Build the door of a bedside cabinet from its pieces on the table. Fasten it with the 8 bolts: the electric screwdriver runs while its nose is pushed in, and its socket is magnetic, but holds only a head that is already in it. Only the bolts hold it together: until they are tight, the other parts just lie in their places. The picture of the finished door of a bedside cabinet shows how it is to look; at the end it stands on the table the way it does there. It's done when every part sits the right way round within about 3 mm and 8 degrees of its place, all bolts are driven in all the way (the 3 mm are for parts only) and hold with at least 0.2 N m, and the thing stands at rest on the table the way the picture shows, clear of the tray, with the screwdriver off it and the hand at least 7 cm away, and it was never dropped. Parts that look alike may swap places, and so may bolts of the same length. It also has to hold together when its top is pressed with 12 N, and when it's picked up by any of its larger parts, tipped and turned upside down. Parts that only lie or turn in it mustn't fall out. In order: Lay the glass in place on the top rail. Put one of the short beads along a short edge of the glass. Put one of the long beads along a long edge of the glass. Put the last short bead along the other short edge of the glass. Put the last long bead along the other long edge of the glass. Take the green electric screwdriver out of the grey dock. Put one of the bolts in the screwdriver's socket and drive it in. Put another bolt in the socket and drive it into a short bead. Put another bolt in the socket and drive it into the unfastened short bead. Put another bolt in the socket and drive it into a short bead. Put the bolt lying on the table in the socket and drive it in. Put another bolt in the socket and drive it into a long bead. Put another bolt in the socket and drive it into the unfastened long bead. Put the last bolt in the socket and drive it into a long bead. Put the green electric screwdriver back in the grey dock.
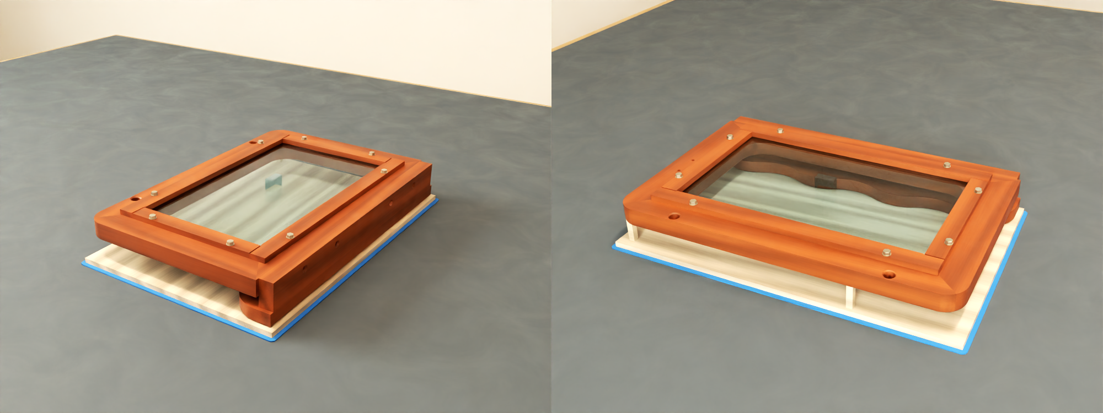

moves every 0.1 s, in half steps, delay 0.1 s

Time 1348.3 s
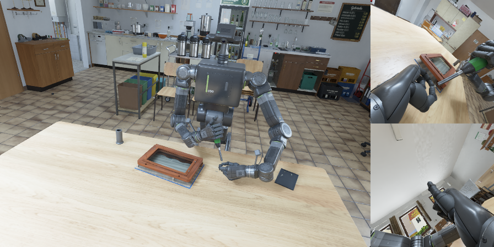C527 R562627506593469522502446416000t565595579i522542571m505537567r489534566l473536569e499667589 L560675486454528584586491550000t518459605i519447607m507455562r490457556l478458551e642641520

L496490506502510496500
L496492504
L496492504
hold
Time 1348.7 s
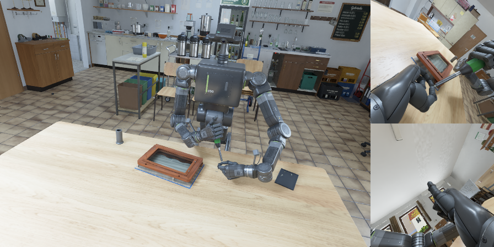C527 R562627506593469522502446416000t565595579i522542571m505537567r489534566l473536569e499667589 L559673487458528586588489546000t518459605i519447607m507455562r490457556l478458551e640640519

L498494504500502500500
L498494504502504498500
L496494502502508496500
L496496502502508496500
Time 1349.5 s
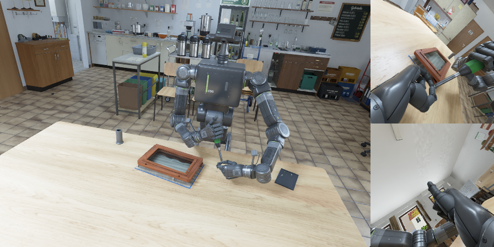C527 R562627506593469521502446416000t565595579i522542571m505537567r489534566l473536569e499667589 L559673487467526591591484538000t518459606i519447607m507455562r490457556l478458551e635638515

L502498502502508496500
L502500504502510496500
L500500504502510496500
L498500504502510496500
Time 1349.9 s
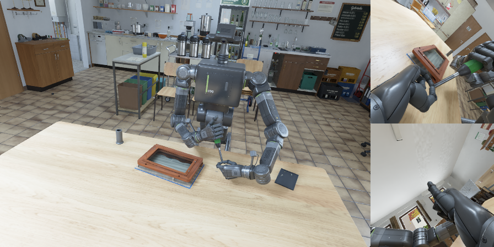C527 R562627506592469522502446416000t565595579i522542571m505537567r489534566l473536569e499667589 L560673487474526593593481532000t518459605i519447607m507455562r490457556l478458551e632637513

L498498502502508496500
L496496502
hold
hold
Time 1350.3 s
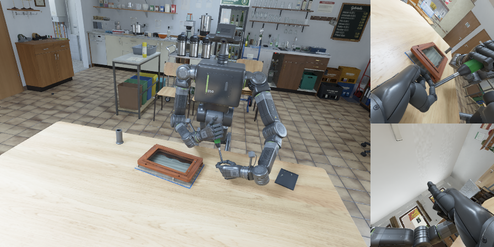C527 R562627506593469522502446416000t565595579i522542571m505537567r489534566l473535569e499667589 L560672487477525594594480529000t518459605i519447607m507455562r490457556l478458551e630636512

L500498500
L500500500
L500502500
L502504500
L502504498
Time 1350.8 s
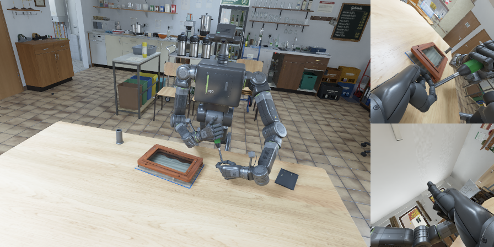C527 R562627506593469522502446416000t565595579i522542571m505536567r489534566l473536569e499667589 L560673487477525594594480529000t518459605i519447607m507455562r490457556l478458551e630636512

hold
hold
hold
hold
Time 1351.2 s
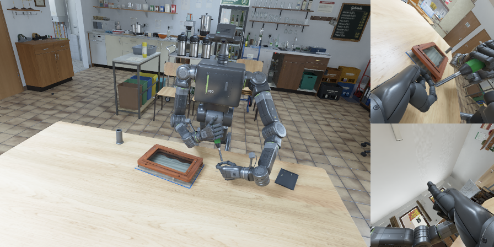C527 R562627506592469522502446416000t565595579i522542571m505536567r489534566l473536569e499667589 L560673486477525594594480529000t518459605i519447607m507455562r490457556l478458551e629636511

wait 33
Lt500495497
hold
hold
hold
hold
hold
hold
hold
hold
hold
hold
hold
hold
hold
hold
hold
hold
hold
hold
hold
hold
hold
Lt499495497
hold
hold
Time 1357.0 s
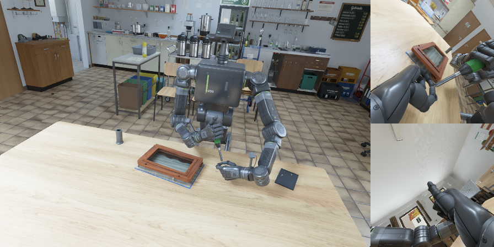C527 R562627506593469522502446416000t565595579i522542571m505536567r489534566l473536569e499667589 L560673487477525594594480529000t518459605i519446607m507455562r490457556l478458551e629636511

hold
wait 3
Lt501495497
hold
hold
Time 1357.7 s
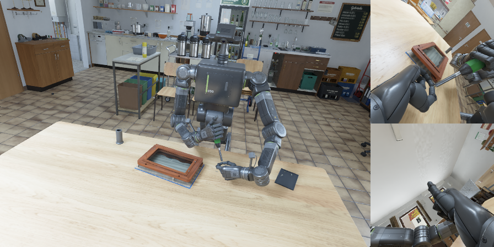C527 R562627506593469522502446416000t565595579i522542571m505536567r489534566l473536569e499667589 L560673486477525594594480529000t517459605i519446607m507455562r490457556l478458551e629636511

hold
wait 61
Lt501496498i501504498
Lt500499499i500502499
Lt500501500i500499500
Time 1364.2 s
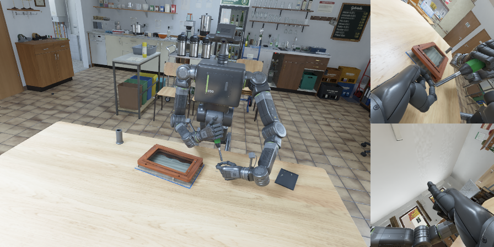C527 R562627506593469522502446416000t565595579i522542571m505536567r489534566l473535569e499667589 L560673486477525594594480529000t518459605i519446607m507455562r490457556l478458551e629636511

hold
Lt500502500i500497500
Lt500504500i499496500m500501502r500501501l500501501
Lt500506500i499494500m500501506r500501502
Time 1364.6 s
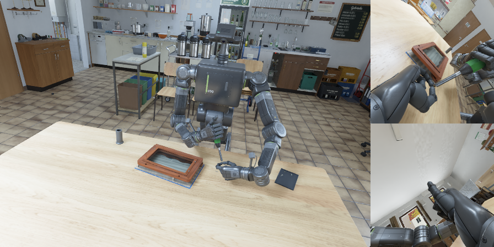C527 R562627506593469522502446416000t565595579i522542571m505536567r489534566l473535569e499667589 L560673486477525594594480529000t518461606i519444607m507455563r490457556l478458551e629636511

Lt500505501m500502507r500502506l501502505
Lt500504501m500501507r500501504l500501504
Lm499500506r500502507l501501506
hold
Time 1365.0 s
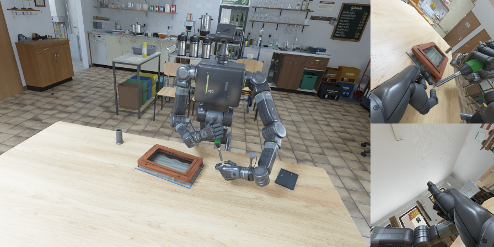C527 R562627506593469522502446416000t565595579i522542571m505536567r489534566l473535569e499667589 L560673486477525594594480529004t518467606i518439607m506457572r491460563l479460557e629636511

Lr500501504l501501503
R498496502
R493486508 L503496492498496500500m500500501l500500501
R483474511500500502500 L505492482492490499500l500500501
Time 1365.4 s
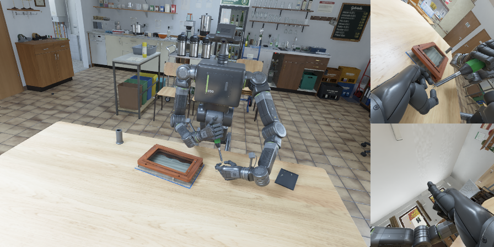C527 R561627506593469522502446416000t565595579i522542571m505536567r489534566l473535569e499667589 L560673486476525594593480529004t518467606i518439607m506457573r491460565l479461559e629636511

R459474509502502506500e455496509 L507492484484482497500
R434482503505506510500 L502496500478476494500r500500501
R408490496507510513500 L499498512476472492500
R392496495509510515500e412480522 L497498516474470492500e585500542
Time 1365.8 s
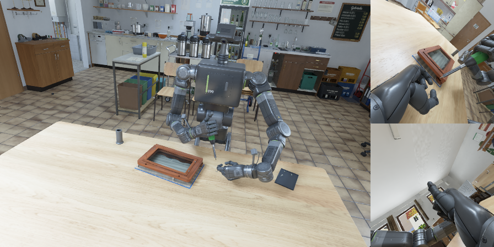C527 R551624506595473517502449414000t565595579i522542571m505536567r489534566l473535569e488665592 L560674484464537586588482544004t518467606i518439607m506457574r490460566l479461560e640637516

R384498494511510515500 L499498516474470492500
R382500494513510515500 L499498516474470492500
R384500492513512513500 L497498516477470490500
R384498492515512513500e420464525 L497498516477470488500
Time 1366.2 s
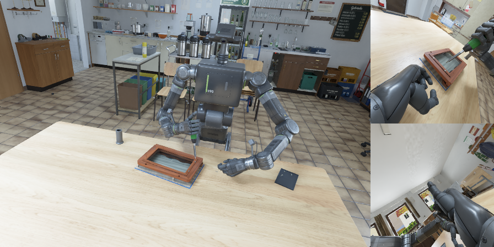C527 R528625504598481508500457410000t565595579i522542571m505536567r489534566l473535569e472660597 L559674486452553570576486563004t518467606i518439607m506457574r490460566l479461560e654635523

R384496492515510511500 L497500516477470486500
R384494494515510511500 L499500516477470486500
R382496494515510509500e434456524 L497500516477470486500
R382496496517510509500m500502495 L497502516479470487500
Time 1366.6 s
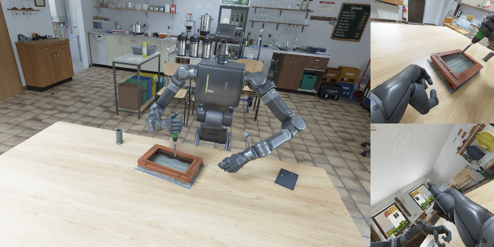C527 R506625502599488500496467406000t565595579i522542571m505536567r489534566l473536569e458653602 L559675488445567550561490579004t518467606i518439607m506457574r490460566l479461560e664631528

R382498494518510507500 L495502518479470485500
R386498494518510505500 L495502518479470483500
R400504493516510503500 L495500516481470483500
R416512492512508503500e484484501 L495500512483470483500
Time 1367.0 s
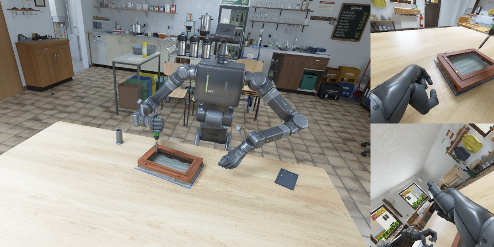C527 R484625501599491492490478403000t565595579i522542571m505536567r489534566l473536569e449645605 L558676491446579529543496590004t518467606i518439607m506457574r490460566l479461560e667632532

R440520494508506503500 L495500508485474485500
R464524496506502502500 L498500506487480487500
R486524499 L500500504493488491500
R496520500
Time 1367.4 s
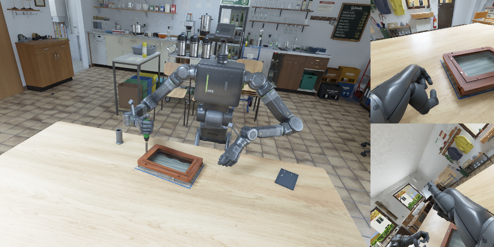C527 R475630500599492489488483402000t565595579i522542571m505536567r489534566l473536569e449644604 L557677491449585515530501595004t518467606i518439607m506457574r490460566l479461560e664638536

R502514500
R502508500
hold
hold
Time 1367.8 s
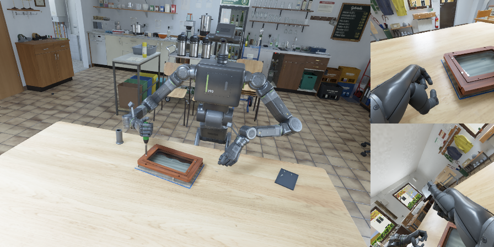C527 R475632500599492489488483402000t565595579i522542571m505536567r489534566l473536569e450645604 L557677491450585515530501595004t518467606i518439607m506457574r490460566l479461560e664638536

hold
hold
hold
hold
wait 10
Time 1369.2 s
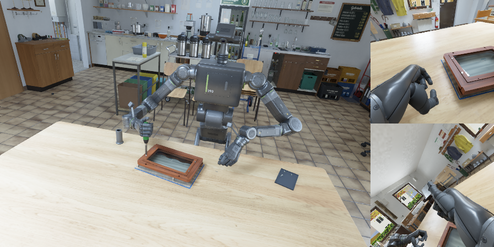C527 R475632500599492489488483402000t565595579i522542571m505536567r489534566l473536569e450645604 L557677491450585515530501595004t518467606i518439607m506457574r490460566l479461560e664638536

hold
hold
hold
hold
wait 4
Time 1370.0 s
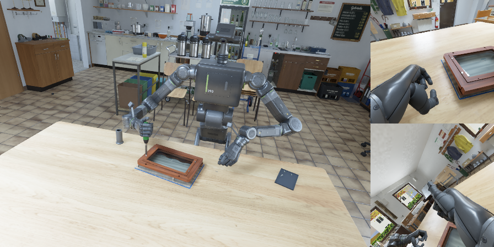C527 R475632500599492489488483402000t565595579i522542571m505536567r489534566l473536569e450645604 L557677491450585515530501595004t518467606i518439607m506457574r490460566l479461560e664638536

hold
hold
hold
hold
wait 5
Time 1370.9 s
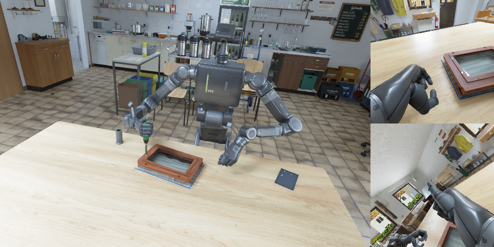C527 R475632500599492489488483402000t565595579i522542571m505536567r489534566l473536569e450645604 L557677491450585515530501595004t518467606i518439607m506457574r490460566l479461560e664638536

hold
hold
hold
hold
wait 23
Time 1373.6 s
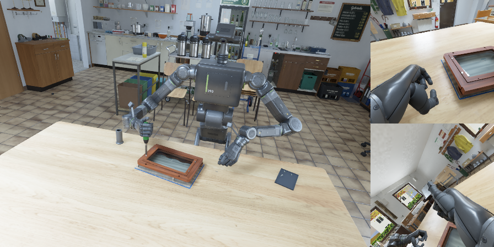C527 R475632500599492489488483402000t565595579i522542571m505536567r489534566l473536569e450645604 L557677491450585515530501595004t518467606i518439607m506457574r490460566l479461560e664638536

hold
hold
hold
hold
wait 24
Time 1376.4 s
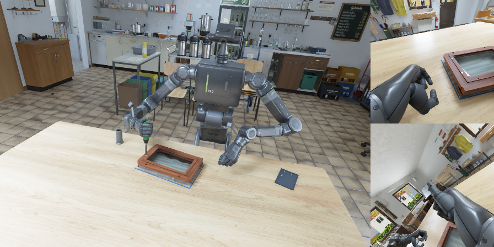C527 R475632500599492489488483402000t565595579i522542571m505536567r489534566l473536569e450645604 L557677491450585515530501595004t518467606i518439607m506457574r490460566l479461560e664638536

hold
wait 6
R502500498 L500506498498500494500
R502502496 L500518498495500486500t500499500i500501500
L498528500492500477500t500498499r500500499l500500499
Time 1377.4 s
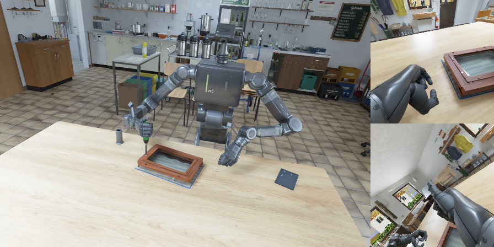C527 R475633500599492489488483402000t565595579i522542571m505536567r489534566l473536569e450645604 L557678491452586514530501595004t518467606i518439607m506457574r490460566l479461560e662639536

R502502498 L498536502490500471500t501496498i501504498m500500497r500500497l500500498
L498538502490500469500t501495498i501505498l501500497
R502502502502502500500 L498540500490500469500m500500497r500500497e465518486
R502504502 L498534502492500473500t499502502i499498502m500500502r500500502l500500502
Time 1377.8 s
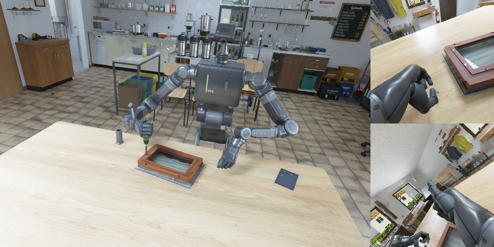C527 R475633500599492489488483402000t565595579i522542571m505536567r489534566l473536569e450646604 L557685491468594509530501595000t518463605i519443606m506457571r491460564l479461557e656643534

R502506500 L498524500493500479500l500500502
R502504498500500498500 L500512502495500488500
R504504500 L502504500t500502500m500499502l500500501
R506502500
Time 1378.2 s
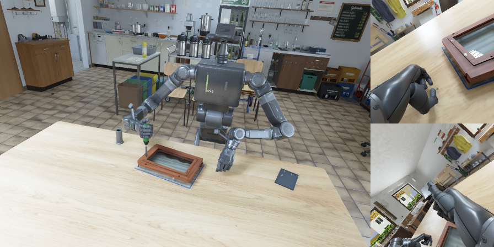C527 R475635500599491488487483402000t565595580i522541571m505536567r489534566l473536569e451646604 L557690491480598504530502595002t517466607i518440608m506457573r491460566l479461559e652645533

hold
R506500500
R504500502
R502498502
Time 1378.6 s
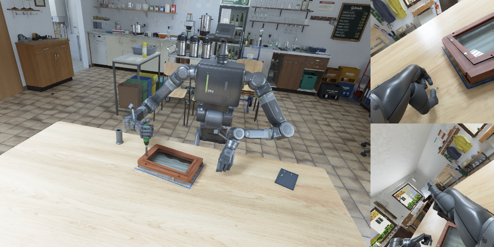C527 R476635500599492488487483402000t565595580i522541571m505536567r489534566l473536569e451646604 L557690491480598504530502595003t518466606i518440608m506456574r491460566l479461560e652645533

R500498502
R498498500
R498498498
R500498496
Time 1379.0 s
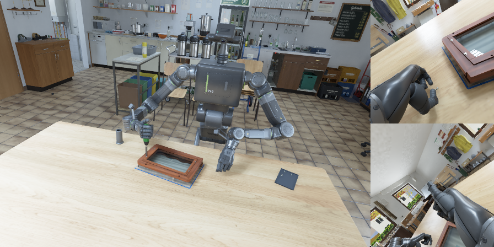C527 R475635500599492489487483402000t565595580i522541571m505536567r489534566l473536569e451646604 L557690491480598504530502595003t518466606i518440608m506456574r491460566l479461560e652645533

R504498496
hold
R506498498
R504498500
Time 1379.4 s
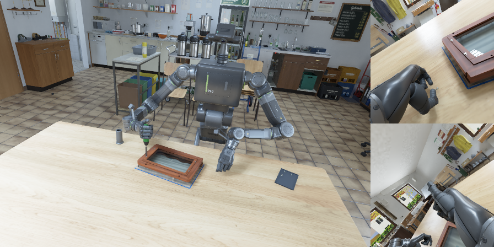C527 R475635499599492488487484402000t565595580i522541571m505536567r489534566l473535569e451646603 L557690491480598504530502595003t518466606i518440608m506456574r491460566l479461560e652645533

R502498502
R500498502
hold
hold
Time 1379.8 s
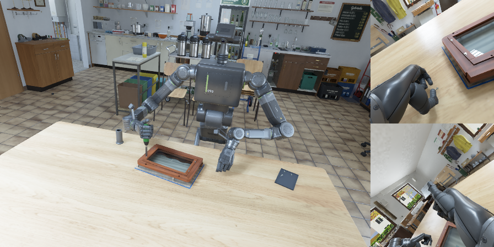C527 R475635500599492488487483402000t565595580i522541571m505536567r489534566l473536569e451646604 L557690491480598504530502595003t518466606i518440608m506456574r491460566l479461560e652645533

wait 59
L502500500
R502500500 L500508500
R502504500 L500518500500498500500
R504506500500500498500 L500522500
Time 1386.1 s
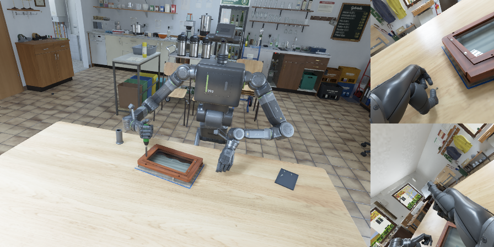C527 R475635500599492488487483402000t565595580i522541571m505536567r489534566l473536569e451647604 L557691491480598504530502595003t518466606i518440608m506456574r491460566l479461560e652645533

R504508500 L502518500
R502510500 L502512500
R502510500 L500510498
R502510500 L500508498
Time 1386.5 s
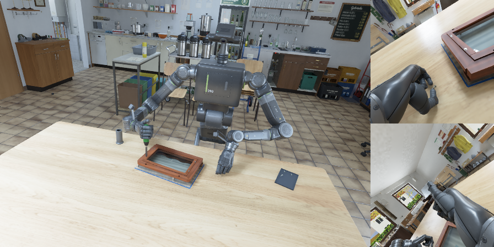C527 R475636500599492488487483402000t565595580i522541571m506536567r489534566l473535569e451647603 L557694491480598504529502596003t518466606i518440608m506456574r491460566l479461560e652646534

L500508498
L500508500
L500508500
R500508498
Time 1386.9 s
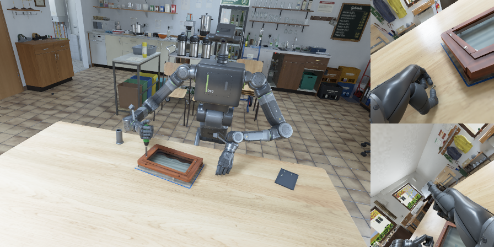C527 R476636500599493489487482402000t565595580i522541571m506536567r489534566l473536569e451647603 L557695491480598504529502596003t518466606i518440608m506456574r491460566l479461560e651646534

L500508500502500500500t500500501
hold
Li500501500
R502508498 Lt500497500i500503499m500500499r499500499l500500499
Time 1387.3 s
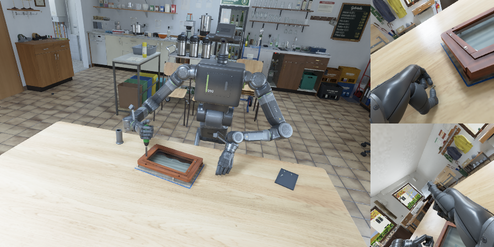C527 R476636500599493489487482402000t565595579i522541571m506536567r489534566l473536569e451647603 L557695491480598504529502596003t517466606i518440608m506456574r491460566l479461560e651646534

Lt501495498i501505497m500500497r500500497l500500497
Lt501494498i501506497l501500497
L500506498m500500497r500500497
Lm500500497r500500497l501499497
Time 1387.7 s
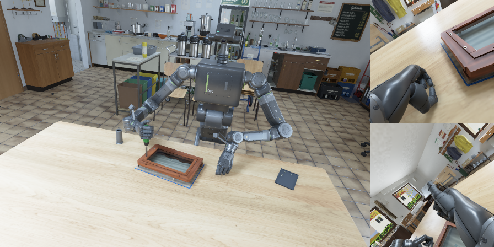C527 R476636500599493489487482402000t565595579i522541571m506536567r489534566l473536569e451647603 L557696491480598505529501596000t518461603i519445605m506457571r490460563l479461557e651647535

Lt500498500m500500497
Li500502500m500500497r500500497
R502508498 Lt500498500m500500497r500500497l500500498
Lm500500497l500500498
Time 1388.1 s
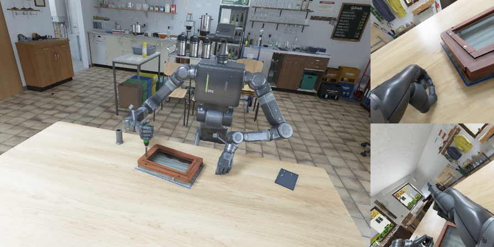C527 R476637500599493489487482402000t565595579i522541571m506536567r489534566l473536569e451647603 L557696491480598505529502596000t518460603i519446605m506456567r491460560l479460554e651647535

Lt500497500i500503500m500500497r500499498l500500498
R500508498 Lm500500497l500499498
Lm500499498r499499499
Lt500496499i501504499r499499499
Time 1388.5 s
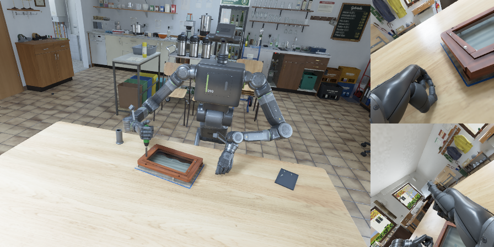C527 R476637500599493489487482402000t565595579i522541571m506536567r489534566l473536569e452647603 L557695491480598504529502596000t518460604i519446606m506456564r490459558l479459552e651647535

R502508496 Lm500499499l500499499
Lr500499499
R502510498 L502500500r500499499
L502492500r500498499
